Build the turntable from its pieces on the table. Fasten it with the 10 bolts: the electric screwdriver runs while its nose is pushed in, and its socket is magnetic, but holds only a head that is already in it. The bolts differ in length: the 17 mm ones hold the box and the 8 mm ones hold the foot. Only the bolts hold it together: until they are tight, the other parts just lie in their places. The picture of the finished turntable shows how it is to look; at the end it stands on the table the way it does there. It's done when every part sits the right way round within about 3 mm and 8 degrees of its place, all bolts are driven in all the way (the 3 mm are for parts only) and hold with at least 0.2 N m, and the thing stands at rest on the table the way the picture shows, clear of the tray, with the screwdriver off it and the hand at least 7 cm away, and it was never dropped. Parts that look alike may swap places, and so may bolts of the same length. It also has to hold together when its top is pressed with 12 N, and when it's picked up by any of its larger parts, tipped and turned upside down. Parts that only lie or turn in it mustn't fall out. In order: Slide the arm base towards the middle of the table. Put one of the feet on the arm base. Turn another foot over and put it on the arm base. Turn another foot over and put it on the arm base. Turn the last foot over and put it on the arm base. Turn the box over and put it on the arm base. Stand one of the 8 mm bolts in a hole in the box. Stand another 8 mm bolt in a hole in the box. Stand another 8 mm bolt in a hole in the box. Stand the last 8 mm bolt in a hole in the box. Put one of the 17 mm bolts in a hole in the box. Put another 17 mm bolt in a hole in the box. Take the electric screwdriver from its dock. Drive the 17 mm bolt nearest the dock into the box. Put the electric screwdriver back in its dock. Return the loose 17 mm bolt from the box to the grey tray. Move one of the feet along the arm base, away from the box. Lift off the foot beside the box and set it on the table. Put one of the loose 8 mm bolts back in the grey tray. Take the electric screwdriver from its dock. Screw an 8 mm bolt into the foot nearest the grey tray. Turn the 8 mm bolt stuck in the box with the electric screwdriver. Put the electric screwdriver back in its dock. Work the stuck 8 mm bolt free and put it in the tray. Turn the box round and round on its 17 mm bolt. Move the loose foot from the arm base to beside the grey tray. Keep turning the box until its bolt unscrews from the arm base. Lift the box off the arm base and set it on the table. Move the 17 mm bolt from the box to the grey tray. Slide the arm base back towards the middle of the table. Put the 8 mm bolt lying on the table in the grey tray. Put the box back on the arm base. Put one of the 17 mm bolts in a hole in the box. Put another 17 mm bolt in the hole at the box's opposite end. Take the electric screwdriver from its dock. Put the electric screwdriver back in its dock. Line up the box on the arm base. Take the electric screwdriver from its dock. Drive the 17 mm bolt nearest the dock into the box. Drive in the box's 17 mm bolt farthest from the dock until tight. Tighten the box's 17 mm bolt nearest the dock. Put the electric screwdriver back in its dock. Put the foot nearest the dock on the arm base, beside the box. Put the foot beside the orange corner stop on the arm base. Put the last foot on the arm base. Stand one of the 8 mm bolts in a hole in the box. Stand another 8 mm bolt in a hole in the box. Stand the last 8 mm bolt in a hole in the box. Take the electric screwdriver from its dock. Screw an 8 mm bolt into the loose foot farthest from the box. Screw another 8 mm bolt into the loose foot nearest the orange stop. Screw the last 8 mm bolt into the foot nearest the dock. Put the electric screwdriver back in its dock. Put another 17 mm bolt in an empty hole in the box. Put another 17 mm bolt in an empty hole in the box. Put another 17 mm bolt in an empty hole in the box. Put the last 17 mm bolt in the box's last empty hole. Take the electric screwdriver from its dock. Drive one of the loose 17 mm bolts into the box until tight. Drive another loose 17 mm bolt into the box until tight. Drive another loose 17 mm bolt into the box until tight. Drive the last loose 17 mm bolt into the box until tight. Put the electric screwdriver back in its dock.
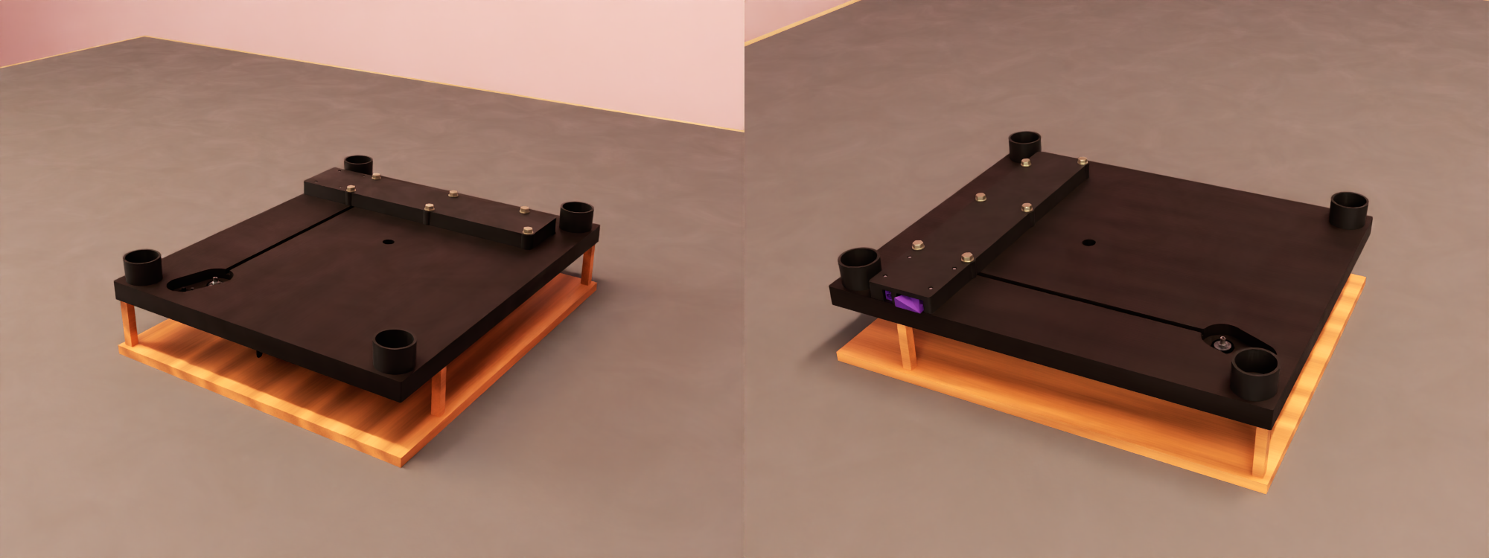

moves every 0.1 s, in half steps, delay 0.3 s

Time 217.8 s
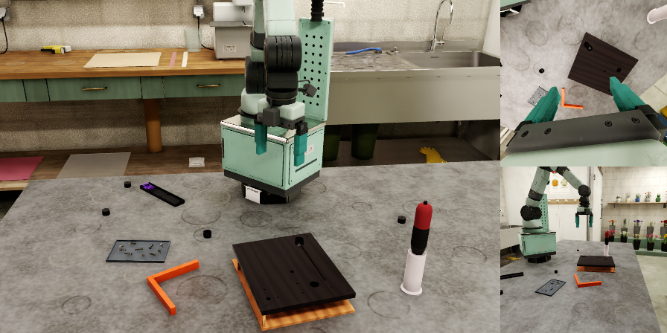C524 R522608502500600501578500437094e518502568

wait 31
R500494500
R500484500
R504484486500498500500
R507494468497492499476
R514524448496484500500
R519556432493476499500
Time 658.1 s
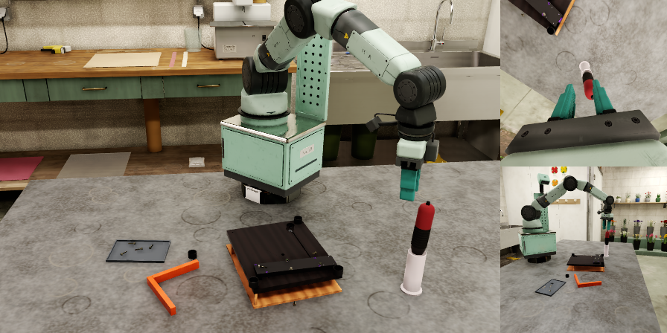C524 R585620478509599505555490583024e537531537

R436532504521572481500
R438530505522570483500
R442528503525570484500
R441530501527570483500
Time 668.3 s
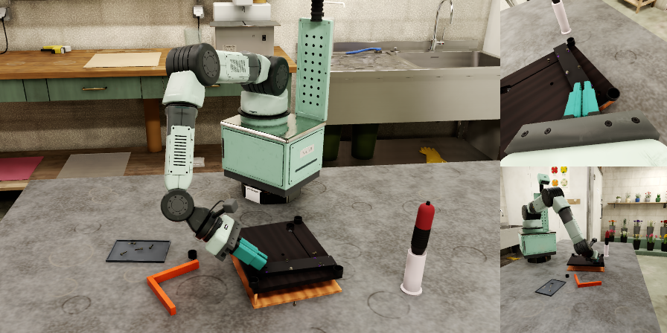C524 R513662476582556487484500401006e472562530

R499492503
R497484504
R484480509503500498500
R462484519509500492500
R438498533514500488500
R421512542518500483500
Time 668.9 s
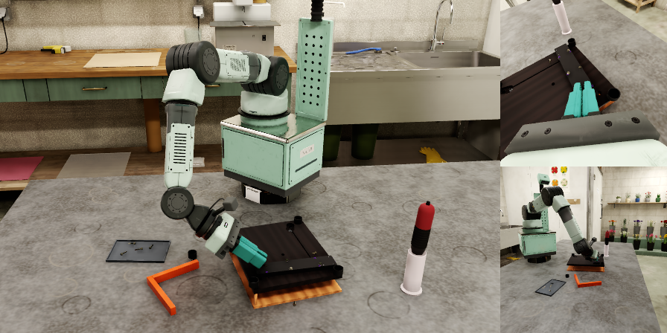C524 R513660476581557488484501401006e472560531

R413518549521502484500
R409520551520504486500
R415518545516508491500
R415520545512512493500
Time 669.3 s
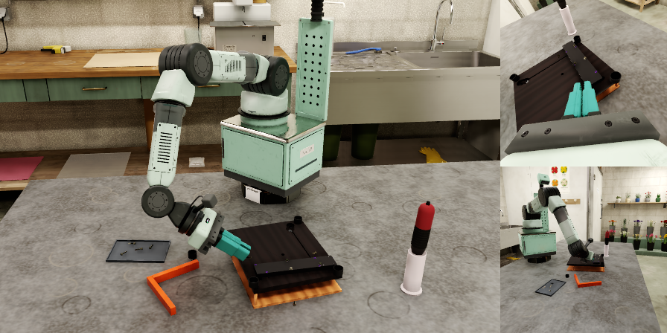C524 R499660483586550493485513402006e464566535

R410520548507516501500
R410520548501520506500
R412520547493524513500
R410522548489528518500
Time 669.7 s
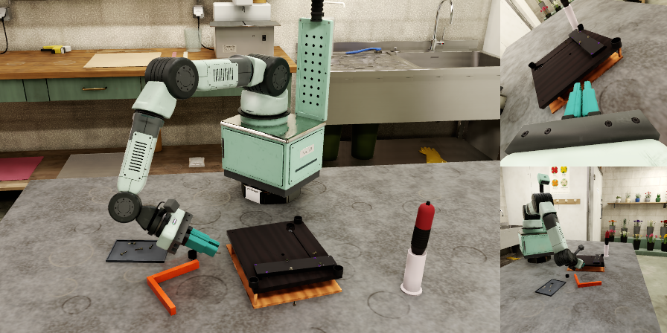C524 R481664493589545492479524405006e454572541

R413520549486528520500e456474557
R414522551483528519500
R427524541484524516500
R442526532486518512500
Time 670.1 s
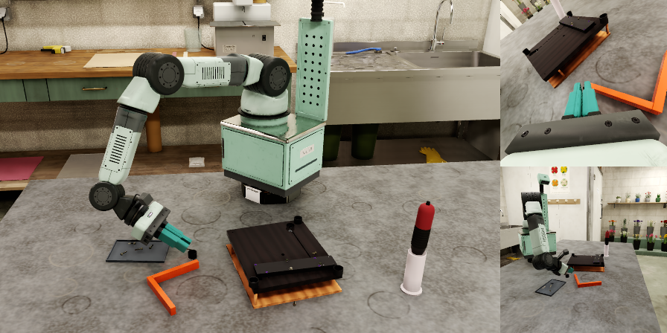C524 R460669505579553471458514410006e445568552

R464528522492512509500
R483526510496506505500
R497516502
hold
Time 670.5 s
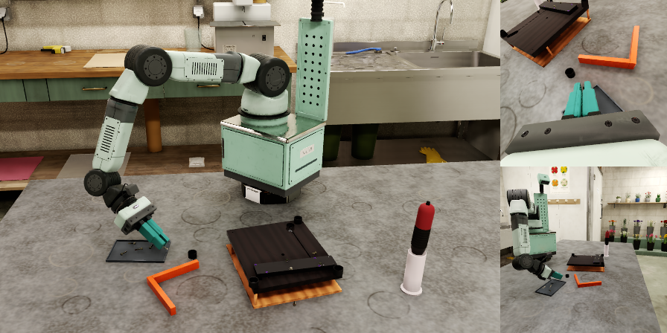C524 R448674512569557455445501416006e438569562

hold
hold
hold
hold
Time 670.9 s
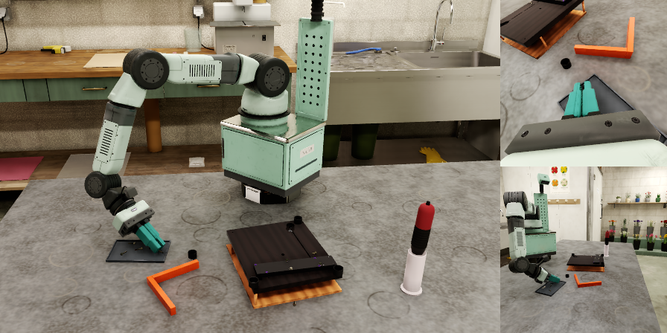C524 R448676512569557455445501417006e437570562

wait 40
R500500500500500500515
R500500500500500500506
hold
hold
hold
R500498500
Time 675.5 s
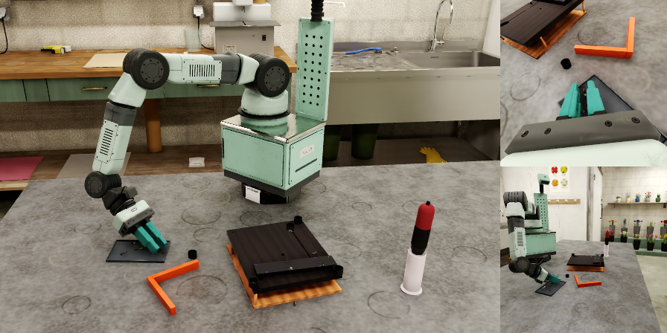C524 R448676512569557455445501417012e437570562

R500496500
R498490501
R500482500
R510470497497496504500
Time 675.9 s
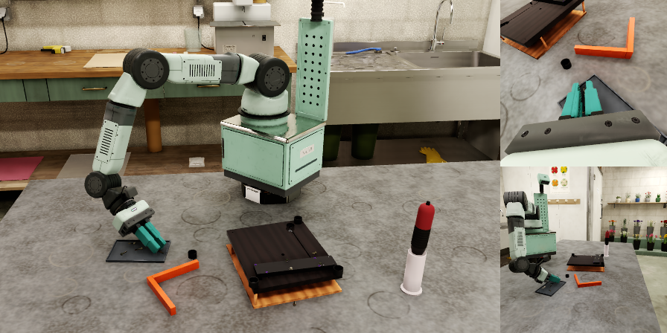C524 R448675512569557455445501417012e437570562

R525462491494490510514
R548462480491476521500
R575472469486460533500
R592480464481448540500
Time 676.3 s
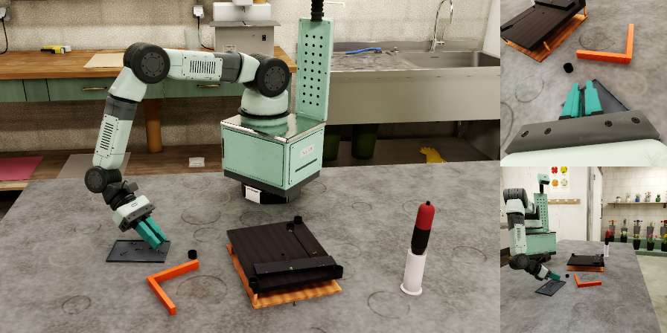C524 R450670511568558456447497415012e439564562

R590486468481442543500
R582486470480440541500
R576486471479438540500
R572488473480436539500
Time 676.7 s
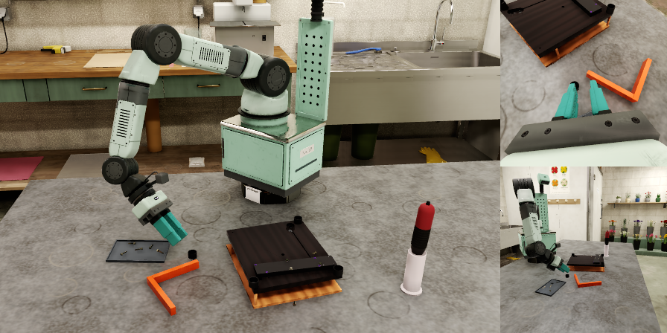C524 R469665504562573472488474404026e450551554

R569488472482434538500
R568488473481434536500
R568488473483432535500
R568488473485432534500
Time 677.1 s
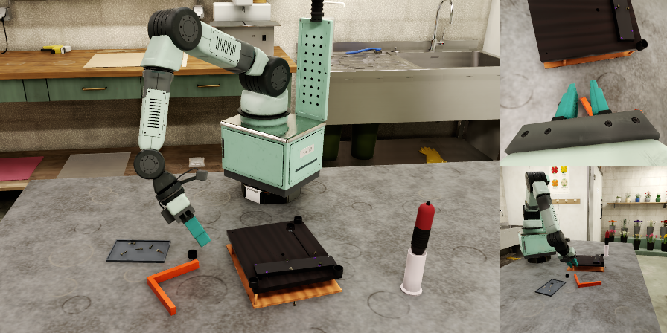C524 R483663499550586487539465415026e464542545

R567488476485432531500
R572488473487430530500
R571488471489432529500
R577488470491430528500
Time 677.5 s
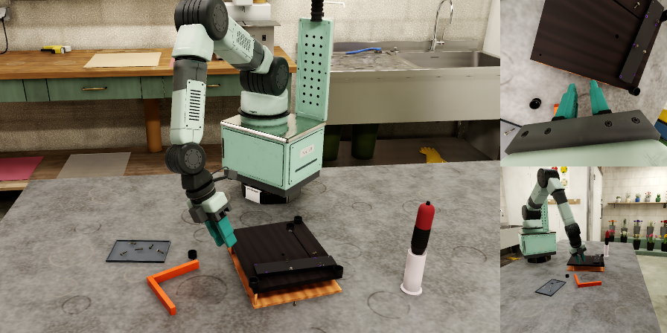C524 R497660493532595497581470450026e482536538

R581488468491428528500e621490482
R584488469492432527500
R584490469493440525500
R569500472496454518500
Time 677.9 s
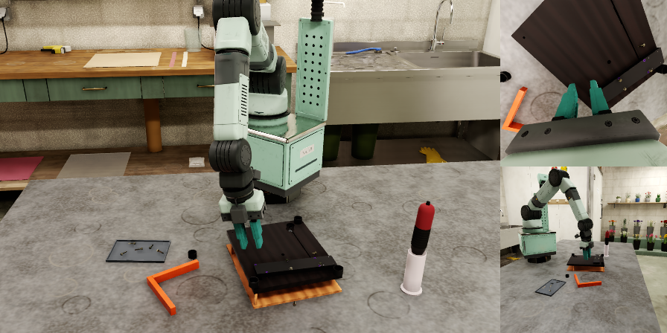C524 R513658487513599501599487498026e504533533

R549514481498470513500
R525518491499486507500
R512510498
R502502499
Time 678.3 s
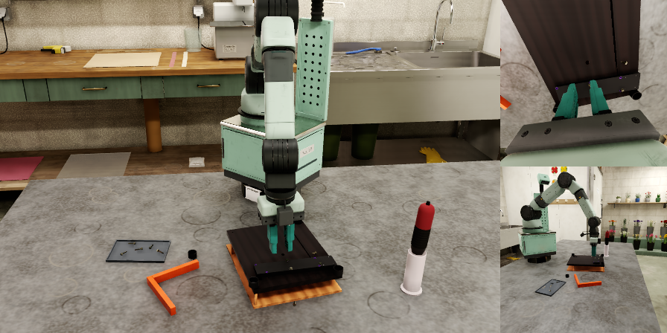C524 R525658483501600501597499526026e522534531

R500500500500500500500
hold
hold
R500500500
hold
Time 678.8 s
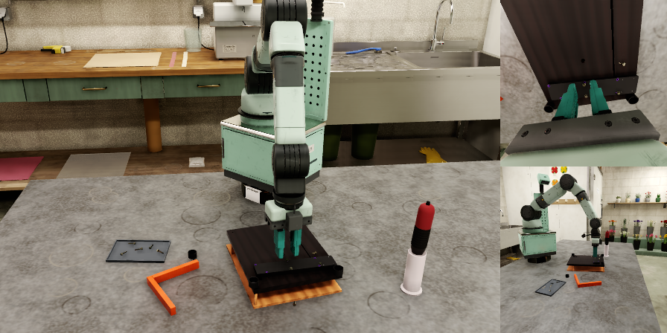C524 R526660482500600501596500528026e524536531

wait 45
R500504500500500500488
R501514497
R503520496
R501520497
R502516499
R500512500
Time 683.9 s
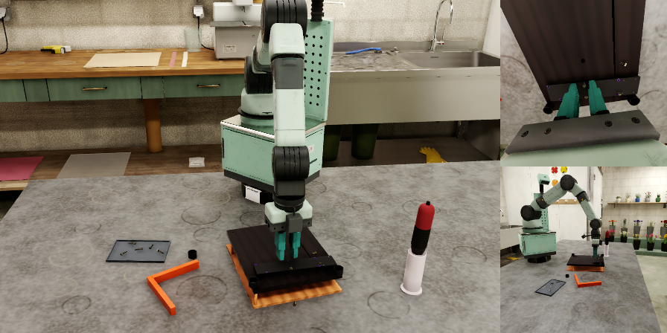C524 R527662482500600501596500528014e524537530

R502506499
hold
R500502500
R500500500500500500486
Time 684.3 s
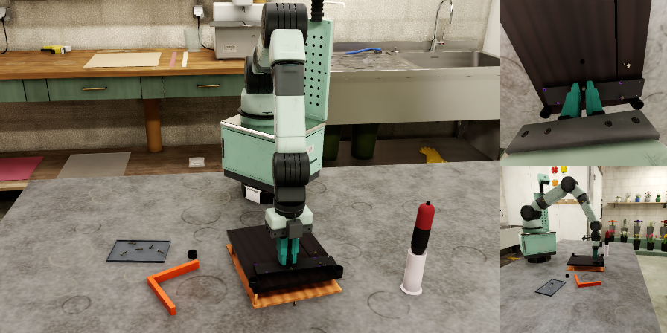C524 R527664482500600501596500528014e524539529

hold
R500500500
hold
hold
hold
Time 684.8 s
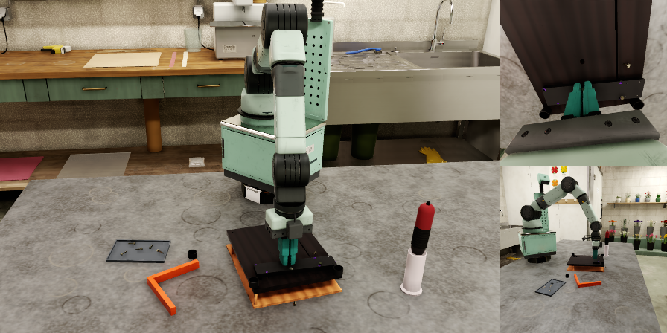C524 R527665482500600501596500528006e524539529

hold
hold
hold
hold
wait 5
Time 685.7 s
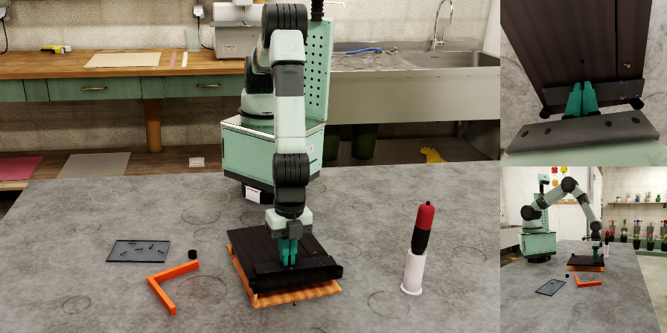C524 R527665482500600501596500528006e524539529

hold
hold
hold
hold
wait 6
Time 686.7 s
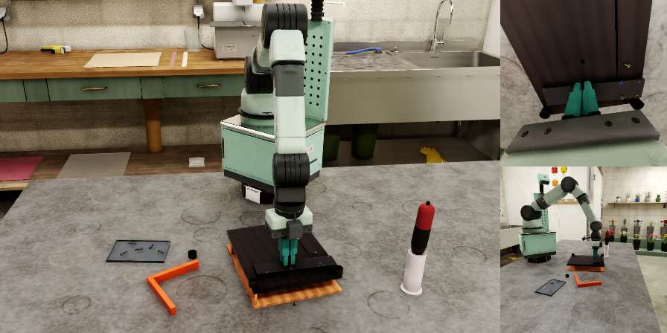C524 R527665482500600501596500528006e524539529

hold
hold
R500498500
hold
hold
R500496500
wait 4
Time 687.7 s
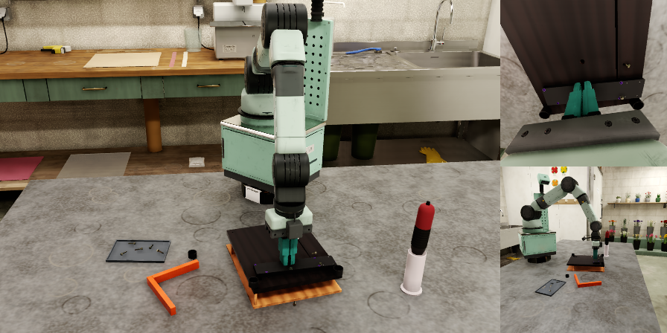C524 R527665482500600500596500528006e524539529

hold
hold
hold
hold
hold
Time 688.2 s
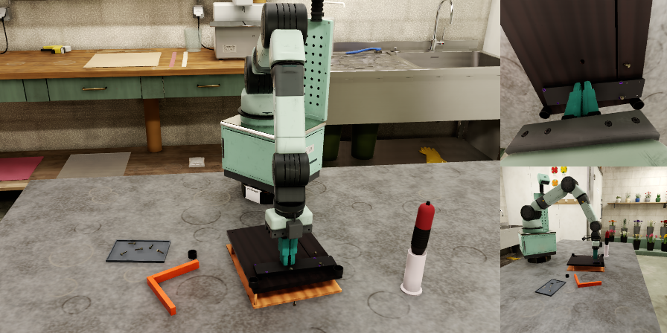C524 R527665482500600500596500528006e524539529

hold
hold
hold
hold
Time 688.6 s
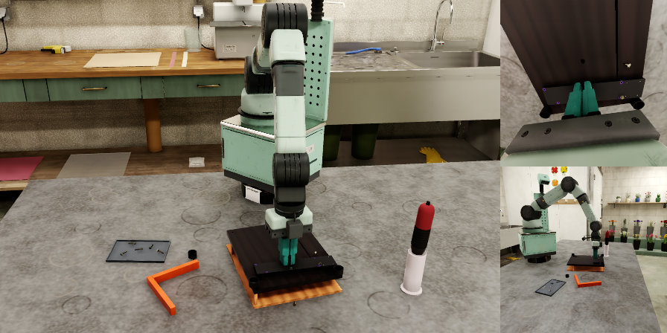C524 R527664482500600500596500528006e524539529

hold
hold
hold
hold
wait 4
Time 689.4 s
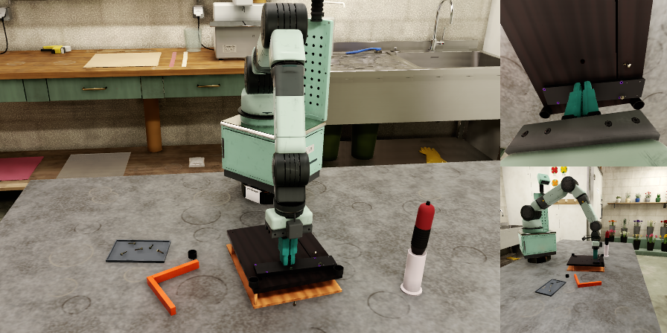C524 R527664482500600500596500528006e524539529

hold
hold
hold
hold
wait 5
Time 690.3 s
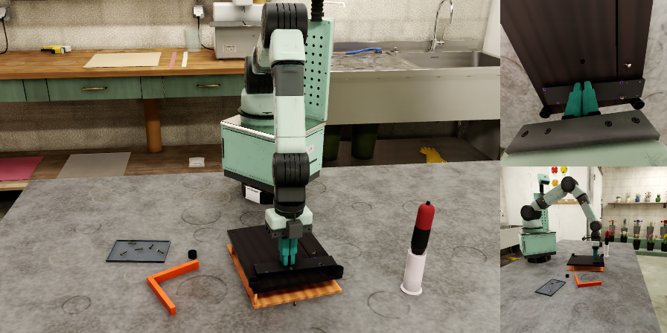C524 R527664482500600500596500528006e524539529

hold
hold
hold
hold
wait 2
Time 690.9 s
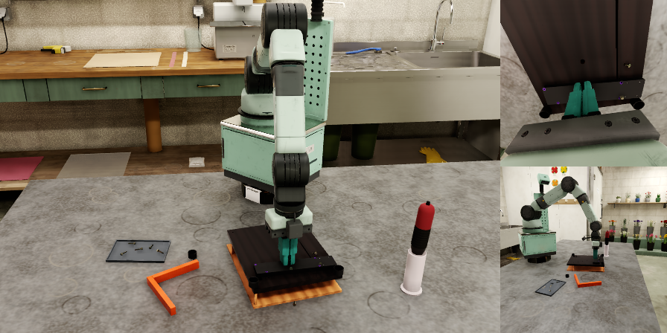C524 R527664482500600500596500528006e524539529

hold
hold
hold
hold
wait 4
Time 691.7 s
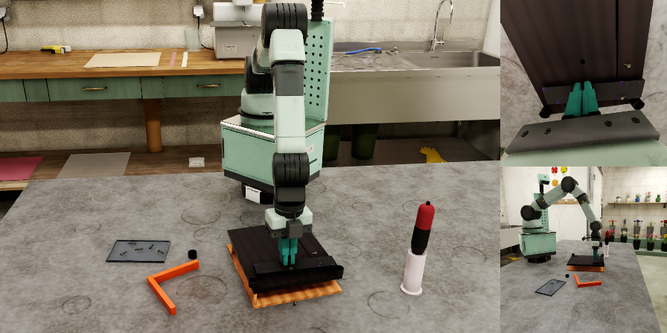C524 R527664482500600500596500528006e524539529

hold
hold
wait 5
R500498500500490500500
R500498500500476500500
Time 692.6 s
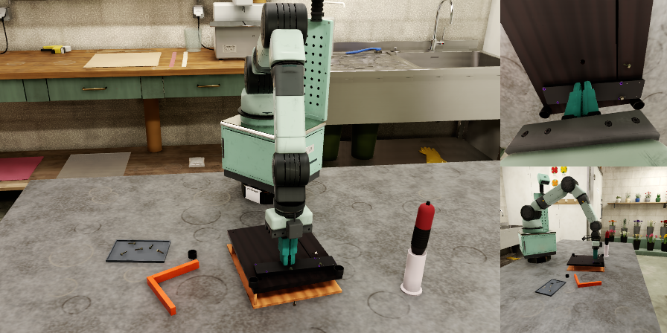C524 R527664482500600500596500528006e524539529

R500498500502464499500
R500498500500460500500
R498498501500460500500
R498498501500460500500
R498498501500462500500
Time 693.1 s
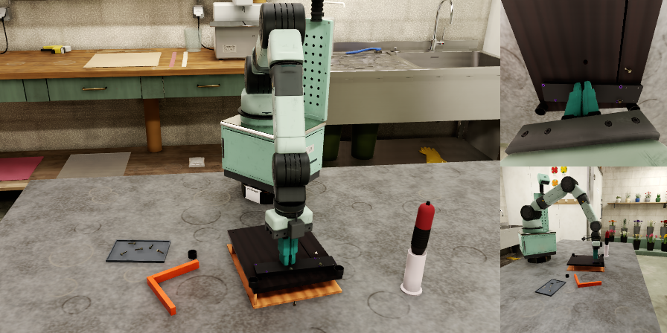C524 R527664482500600501588499548006e521539529

R500498500500462500500
R500498500501460502500
R500498500500460500500
R500498500500480500500
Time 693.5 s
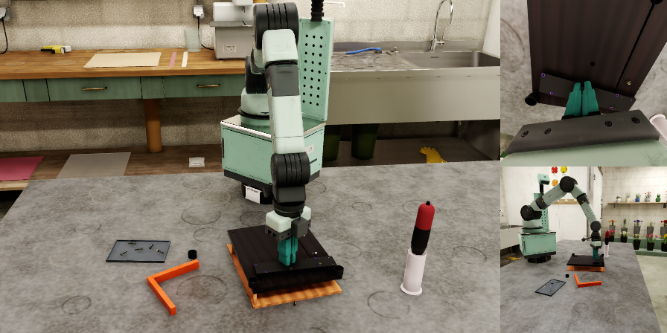C524 R527664482500600501574499568006e518539528

R500498500500512500500
R500498500500532500500
R500498500500538500500
R500498500500538500500
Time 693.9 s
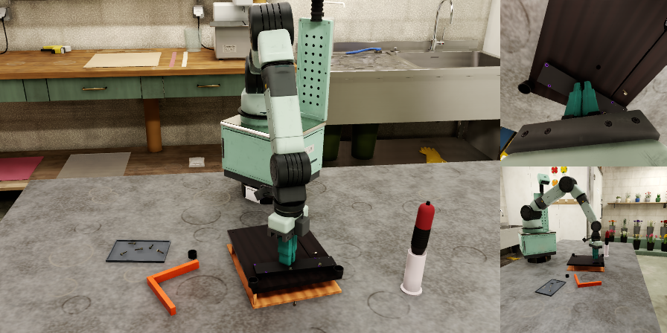C524 R527664482500600501559499580006e517539528

R500498500500540500500
R500498500500540500500
R500498500500540500500
R500498500500540500500
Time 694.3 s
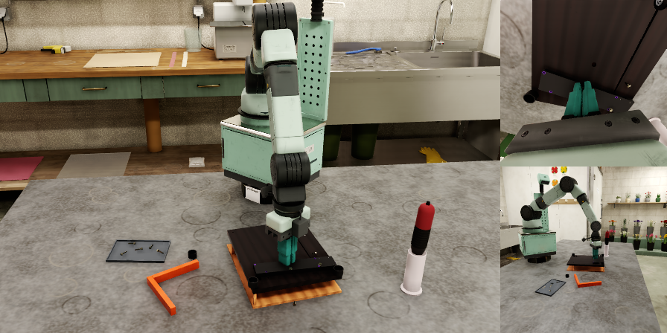C524 R527664482500600501578499562006e520539528

R501498502500538500500
R503498501500528500500
hold
R500498500502504499500
